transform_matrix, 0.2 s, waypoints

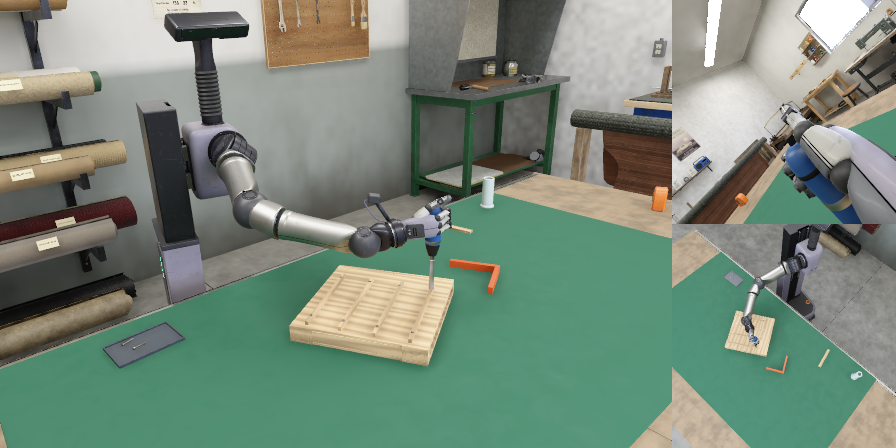R 418 -654 238, 86 49 14, 49 -87 5, 0, tips 57 79 66, 18 39 77, 4 33 72, -10 38 73. Base. Camera -246 -1597 654, 37 86 -37, 91 -41 -4
matrix: -0.148 0.486 0.861 0.418 -0.025 -0.873 0.488 -0.654 0.989 0.050 0.141 0.238; gripper: 0.000; thumb: 0.057 0.079 0.066; index: 0.018 0.039 0.077; middle: 0.004 0.033 0.072; ring: -0.010 0.038 0.073
base: 0.000 0.000 0.000

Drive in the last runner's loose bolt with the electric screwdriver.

matrix: -0.150 0.485 0.862 0.418 -0.030 -0.873 0.486 -0.655 0.988 0.047 0.145 0.236; gripper: 0.001; thumb: 0.054 0.081 0.067; index: 0.018 0.038 0.072; middle: 0.004 0.033 0.068; ring: -0.010 0.037 0.069
